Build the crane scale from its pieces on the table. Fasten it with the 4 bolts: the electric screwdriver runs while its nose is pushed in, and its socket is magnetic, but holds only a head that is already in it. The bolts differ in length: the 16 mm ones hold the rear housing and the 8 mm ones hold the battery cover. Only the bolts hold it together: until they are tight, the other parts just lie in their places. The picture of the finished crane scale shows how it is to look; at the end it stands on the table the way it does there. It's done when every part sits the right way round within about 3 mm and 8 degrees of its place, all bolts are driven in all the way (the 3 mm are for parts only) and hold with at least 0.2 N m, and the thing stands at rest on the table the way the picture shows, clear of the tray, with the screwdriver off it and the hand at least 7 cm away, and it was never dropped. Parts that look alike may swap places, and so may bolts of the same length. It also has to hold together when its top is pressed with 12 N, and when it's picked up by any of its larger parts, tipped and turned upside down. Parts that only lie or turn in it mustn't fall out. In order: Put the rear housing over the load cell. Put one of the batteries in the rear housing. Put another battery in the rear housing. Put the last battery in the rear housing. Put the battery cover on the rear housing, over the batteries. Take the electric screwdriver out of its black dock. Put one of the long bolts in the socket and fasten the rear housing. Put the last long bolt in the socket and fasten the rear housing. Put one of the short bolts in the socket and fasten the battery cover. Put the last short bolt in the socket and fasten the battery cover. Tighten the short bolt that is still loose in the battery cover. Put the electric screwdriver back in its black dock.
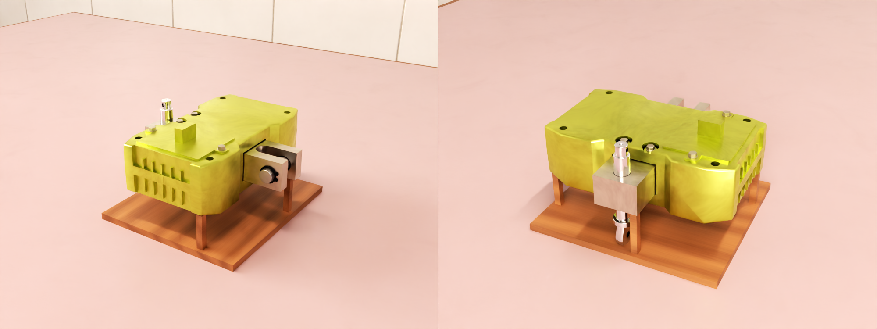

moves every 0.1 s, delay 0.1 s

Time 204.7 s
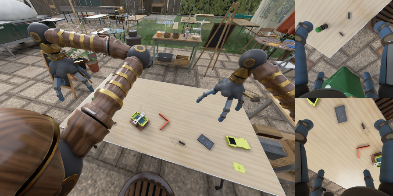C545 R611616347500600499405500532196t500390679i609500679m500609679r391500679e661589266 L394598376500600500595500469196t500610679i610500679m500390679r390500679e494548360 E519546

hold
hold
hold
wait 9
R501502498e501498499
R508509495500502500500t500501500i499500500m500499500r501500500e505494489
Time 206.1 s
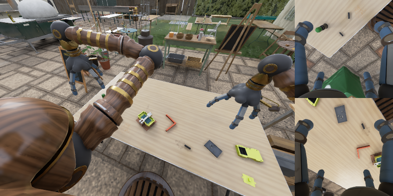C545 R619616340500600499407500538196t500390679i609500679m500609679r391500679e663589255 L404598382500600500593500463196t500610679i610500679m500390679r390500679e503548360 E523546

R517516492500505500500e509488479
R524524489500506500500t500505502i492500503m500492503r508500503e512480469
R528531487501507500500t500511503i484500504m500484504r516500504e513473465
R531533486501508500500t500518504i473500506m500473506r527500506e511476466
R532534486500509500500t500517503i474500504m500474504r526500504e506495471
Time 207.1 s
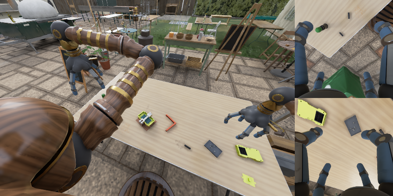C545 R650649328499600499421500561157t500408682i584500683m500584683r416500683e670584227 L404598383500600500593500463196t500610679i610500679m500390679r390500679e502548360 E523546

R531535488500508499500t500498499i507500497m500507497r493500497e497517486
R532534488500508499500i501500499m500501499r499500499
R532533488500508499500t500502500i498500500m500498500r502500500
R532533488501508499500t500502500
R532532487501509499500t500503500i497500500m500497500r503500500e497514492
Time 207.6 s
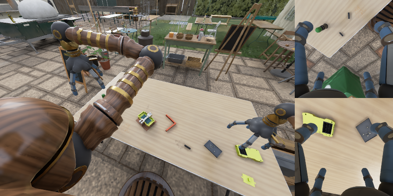C545 R668668323499600499431500572178t500401679i599500679m500599679r401500679e668594218 L404598383500600500593500463196t500610679i610500679m500390679r390500679e502548360 E523546

R532532487500509499500t500505500i495500501m500495501r505500501
R532532487500508499500t500511501i485500502m500485502r515500502
R532532487500508499500t500521501i470500502m500470502r530500502
R532532488501508499500t500520501i471500501m500471501r529500501e495513501
R530530489501508499500t500493499i510500498m500510498r490500498
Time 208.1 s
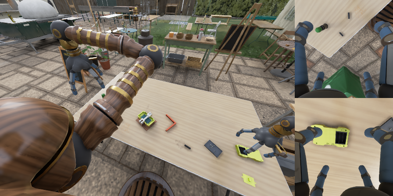C545 R687686316499600499443500582139t500419680i577500681m500577681r423500681e666602214 L404597383500600500593500463196t500610679i610500679m500390679r390500679e502548361 E523546

R526527489500507498500i520500497m500520497r480500497
R519521492500505498500t500486498
R512513495500504499500t500496499
R505505498
Ri501500500m500501500r499500500
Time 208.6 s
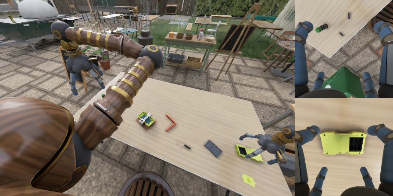C545 R698699312499600499453501588164t500408679i591500679m500591679r409500679e664608214 L404598383500600500593500463196t500610679i610500679m500390679r390500679e502548361 E523546

R499498500
hold
hold
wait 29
R498501499
R498509497
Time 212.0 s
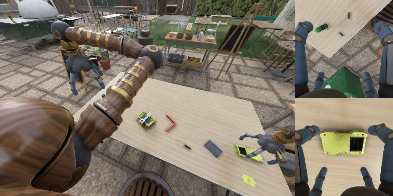C545 R699699312500600499452501588165t500408679i592500679m500592679r408500679e664608215 L404598383500600500593500463196t500610679i610500679m500390679r390500679e502548361 E523546

R498517496
R499520497e497508505
R499518499
R499514499
R498512499
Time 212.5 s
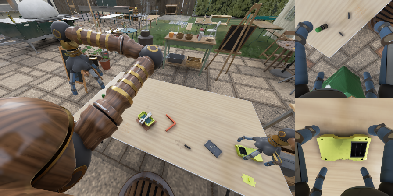C545 R698707311500600499452501588165t500408679i592500679m500592679r408500679e662611215 L404597383500600500593500463196t500610679i610500679m500390679r390500679e502548361 E523546

R498511499
R499509499
R500504499
hold
R499499499
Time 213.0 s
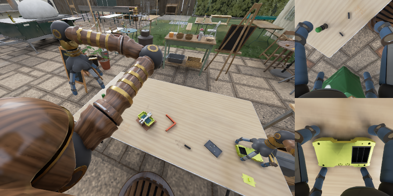C545 R699713311500600499452501588165t500408679i592500679m500592679r408500679e661614216 L404597383500600500593500463196t500610679i610500679m500390679r390500679e502548361 E523546

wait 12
Rt500503500i497500500m500497500r503500500
Rt500506500i494500500m500494500r506500500
Rt500505500
Ri494500500m500494500r506500500
Rt500501500i494500500m500494500r506500500
Rt500501500i494500500m500494500r506500500
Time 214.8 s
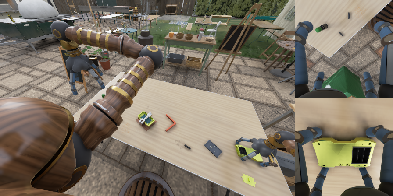C545 R699713310500600499452501588153t500413679i585500679m500585679r415500679e661614216 L404597383500600500593500463196t500610679i610500679m500390679r390500679e502548361 E523546

Rt500503500i494500500m500494500r506500500
Rt500504500i494500500m500494500r506500500
Rt500504500i494500500m500494500r506500500
Rt500504500i494500500m500494500r506500500
Rt500504500i494500500m500494500r501500500
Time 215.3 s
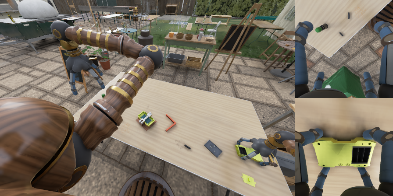C545 R699713311500600499452501588140t500418679i576500678m500577678r423500678e661614216 L404597383500600500593500463196t500610679i610500679m500390679r390500679e502548361 E523546

Rt500505500i495500500m500500501
Rt500505500i500500501m500501500
Rt500504500
Rt500504500
Rt500505500
Rt500505500
Rt500502500i496500499m501495500r505500500
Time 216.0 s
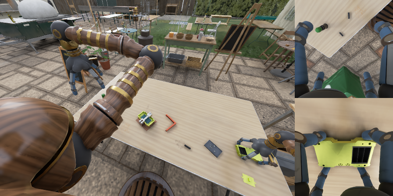C545 R699713310500600499452501588130t500427679i574500679m499577679r423501678e661614216 L404597383500600500593500463196t500610679i610500679m500390679r390500679e502548361 E523546

Rt500510499i484500498m501482499r518500499
Rt500518498i472500496m500470497r530499497
Rt500522497i470501495m501467495r532498495
Ri473504495m504471495r529495495
Rt500521496i476508495m508475495r527492495
Ri476509496m509476496r527489496
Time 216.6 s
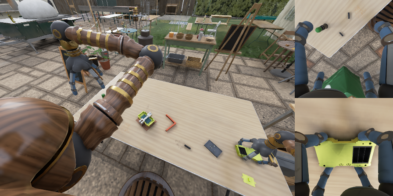C545 R699713310500600499453501588118t500430679i567495678m495568678r431506679e661614216 L404597383500600500593500463196t500610679i610500679m500390679r390500679e502548361 E523546

Ri476510496m510476496r527488496
Ri476511496r527487496
Rm511476496r527486495
Ri476512496m512476496r527485495
Rr527484495
Ri476513496m513476496r527483495
Rt500519497i476514495m514476495r527482494
Rr527481494
Ri475515495m515476495r527480494
Ri475516495r526479494
Rm516476495
Ri475517495
Rm517476495
Ri475518495m518476495
hold
Ri475519494m519476495
hold
Ri475520494m520476495
hold
Rt499519497m521476494
Rt499519497
Rt499519497r525479494
Rt499519497
Rt499519497
Rt499519497
Rt499519497
Rt499519497r526479494
Rt499519497
Rt499519497
Rt499519497
Rt499519497
R498496500t499519497
R497486501t499519497
R495474502t499519497
R487464505t499519497e507485497
R479460507t499519497
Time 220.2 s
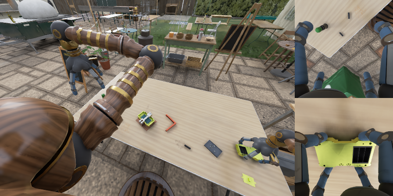C545 R697708311500600499453501588119t500430679i567496678m495568679r431505679e662612215 L404597383500600500593500463196t500610679i610500679m500390679r390500679e502548360 E523546

R473458508t499519497
R469459510t499519497e505485501
R466463511500500501500t499519497
R464469513500501501500t499519497
R460479514500502501500t499519497e502496512
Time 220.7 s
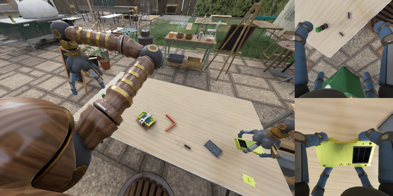C545 R684687316501600500453501588119t500430679i567496678m495568679r431505679e665604213 L404597383500600500593500463196t500610679i610500679m500390679r390500679e502548361 E523546

R456486515500503501500t499519497r527479494
R451492516500503501500t499519497
R449497517500504500500t499519497e497508522
R449498518500504500500t499519497
R449498517500504501500t499519497
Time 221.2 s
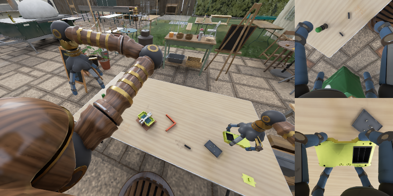C545 R660681325501600500458500591119t500430679i567496678m495568679r431505679e665605219 L404597383500600500593500463196t500610679i610500679m500390679r390500679e502548360 E523546

R449499517500504501500t499519497e495509528
R450499517500504500500t499519497
R449499517500503500500t499519497
R449500517500503501500t499519497
R451500517500504501500t499519497e489509533
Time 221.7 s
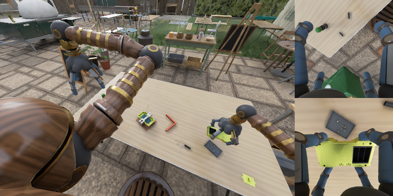C545 R632681334501600500465501594119t500430679i567496678m495568679r431505679e662610233 L404597383500600500593500463196t500610679i610500679m500390679r390500679e502548360 E523546

R451499517500504500500t499519497
R450497517501504500500t499519497
R449497517501504501500t499519497e485508537
R450498518500503501500t499519497
R450499518500503500500t499519497
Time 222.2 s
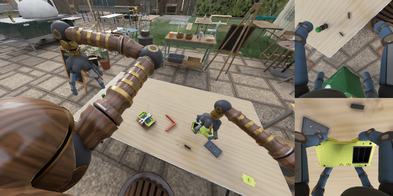C545 R605681344500600500473500596119t500430679i567496678m495568679r431505679e655615251 L404598383500600500593500463196t500610679i610500679m500390679r390500679e503548360 E523546

R450499518501504500500t499519497
R450499517501504500500t499519497e477505538
R450499517501504500500t499519497
R451498517501504500500t499519497
R451498517501504501500t499519497e471503536
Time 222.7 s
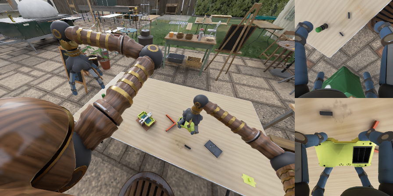C545 R578681354501600500480501598119t500430679i567496678m495568679r431505679e643619272 L404598382500600500593500463196t500610679i610500679m500390679r390500679e503548360 E523546

R451498518501504501500t499519497
R451498518501504500500t499519497
R451499517501503500500t499519497e466500534
R451499516501503501500t498519497
R451499516501504501500t498519497
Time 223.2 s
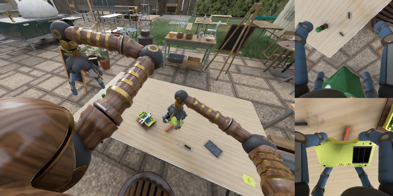C545 R552681363501600499488501599119t500430679i567496678m495568679r431505679e625620292 L404598382500600500593500463196t500610679i610500679m500390679r390500679e503548360 E523546

R450499516501504501500t498519497e461497529
R451499516501504500500t498519497
R452499516501504500500t498519497
R452500516501504501500t498519497e459494523
R452500516502504501500t498519497
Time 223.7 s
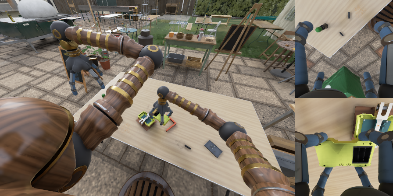C545 R524681373501600499496501600119t500430679i567496678m495568679r431505679e603619307 L404598382500600500593500463196t500610679i610500679m500390679r390500679e503548360 E523546

R453500516502503500500t498519497
R458506514501503500500t498519497
R466511511t498519497e466496511
R478515507502501501500t498519497
R488513505t498519497
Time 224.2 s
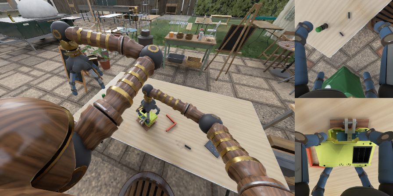C545 R501685381502600498502502600118t500430679i567496678m495568679r431505679e581615316 L405598382500600500593500463196t500610679i610500679m500390679r390500679e504548360 E523546

R496508501t498519497
Rt498519497
Rt498519497
R501498499t498519497
Rt498519497
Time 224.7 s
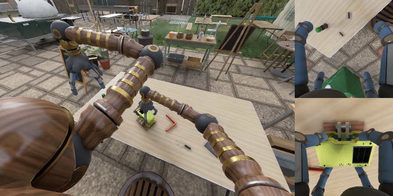C545 R497689382501600500503500600118t500430679i567496678m495568679r431505679e577616316 L405598382500600500593500463196t500610679i610500679m500390679r390500679e504548360 E523546

Rt498519497
Rt498519497
Rt498519497
Rt498519497
Rt498519497
Rt498519497
Rt498519497
Rt498519497
Rt498519497
Rt498519497
Rt498519497
Rt498519497
Rt498519497
Rt498519497
Rt498519497
Rt498519497
Rt498519497
Rt498519497
Rt498519497
Rt498519497
R501500498t498519497
R501503496t498519497
R501506495t498519497
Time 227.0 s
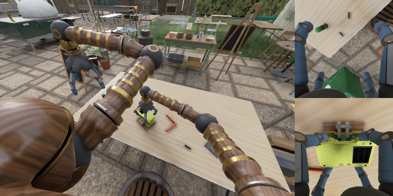C545 R497689382501600500503500600118t500430679i567496678m495568679r431505679e577617316 L405598382500600500593500463196t500610679i610500679m500390679r390500679e504548360 E523546

R501508496500500501500t498519497
R501509498t498519497
R501509499t498519497
R501507499t498519497
R501503499t498519497
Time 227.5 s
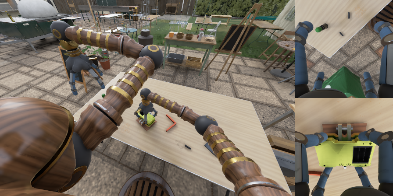C545 R497694381500600500503500600118t500430679i567496678m495568679r431505679e577619315 L405598382500600500593500463196t500610679i610500679m500390679r390500679e504548360 E523546

Rt498519497
Rt498519497
Rt498519497
Rt498519497
Rt498519497
Rt498519497
Rt498519497
Rt498519497
Rt498519497
Rt498519497
Rt498519497
Rt498519497
Rt498519497
Rt498519497
Rt498519497
Rt498519497
Rt498519497
Rt498519497
R500499499t498519497
R500500498t498519497
R500501498t498519497
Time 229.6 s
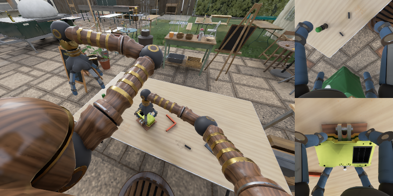C545 R497695381500600500503500600118t500430679i567496678m495568679r431505679e577620315 L405598382500600500593500463196t500610679i610500679m500390679r390500679e504548360 E523546

R500503498t498519497
R500504499t498519497
R500504499t498519497
R500503499t498519497
R500502499t498519497
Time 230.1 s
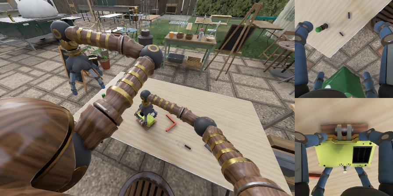C545 R497698381500600500503500600118t500430679i567496678m495568679r431505679e577621314 L405598382500600500593500463196t500610679i610500679m500390679r390500679e504548360 E523546

R500501499t498519497
Rt498519497
Rt498519497
Rt498519497
Rt498519497
Rt498519497
Rt498519497
Rt498519497
Rt498519497
Rt498519497
Rt498519497
Rt498519497
Rt498519497
Rt498519497
Rt498519497
Rt498519497
Rt498519497
Rt498519497
Rt498519497
Rt498519497
Rt499516498i477511496m511477496r525488496
Rt499507499i491505499m507491499r510493499
Rt500499500i501500500m500501500r499500500
Rt500499500
Rt500498500i502502500m501502500r498499500
R501499498t500498500i502502500m501502500r498498500
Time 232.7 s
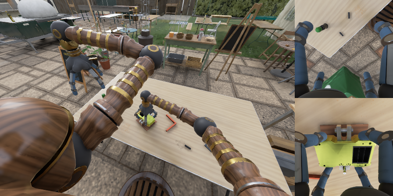C545 R497699382500600500503500600122t500428679i568494678m494569679r429506679e576621314 L405598382500600500593500463196t500610679i610500679m500390679r390500679e504548360 E523546

Rt500496500i505502500m502505500r496498500
Rt500491500i511503500m503510500r491497500
Rt500491500i512503500m503511500r490497500
Ri509503500m503509500r493497500
hold
